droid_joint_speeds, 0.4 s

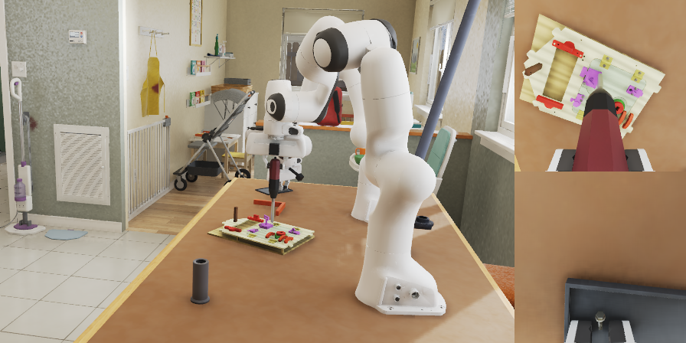R joints -38 28 -1 137 2 14 -5, 438 -666 15, 0 0 -100, 58 82 0, 12. L joints -20 14 71 126 -17 49 -28, 409 -53 243, 0 -2 -100, -100 0 0, 34. Camera 208 1623 590, 15 -96 -22, -99 -16 4

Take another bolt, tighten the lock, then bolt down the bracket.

[0.01, -0.01, -0.01, 0.00, -0.01, 0.02, 0.01, 0.91, 0.00, 0.00, 0.00, 0.00, 0.00, 0.00, 0.00, 1.00]
